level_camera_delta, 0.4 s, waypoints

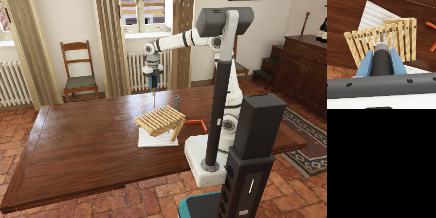R -60 527 1167, 1 100 0, 83 0 55, 31. Base. Camera 874, 0 50 86, 100 0 0

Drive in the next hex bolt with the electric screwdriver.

R507516507500500500470 B500500500
